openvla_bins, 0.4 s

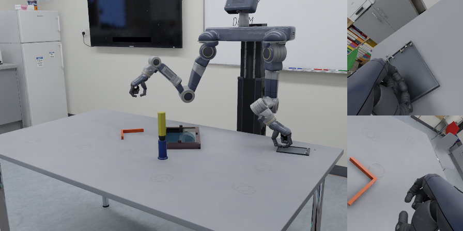R -211 -108 2148, 3 97 24, -95 10 -30, 8, tips 17 30 107, 18 63 108, 7 43 74, -10 40 66, -21 39 60. L 539 163 1770, 8 97 22, -91 -2 41, 0, tips 17 -37 106, 19 -52 106, 6 -43 69, -10 -41 61, -22 -40 55. Base. Camera 602, -2 -97 -24

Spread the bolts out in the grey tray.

128 128 128 128 128 128 22 128 128 128 128 128 128 128 128 128 128 128 128 128 128 128 128 128 128 128 128 128 7 128 133 129 127 123 128 128 128 128 128 128 128 128 128 128 128 128 128
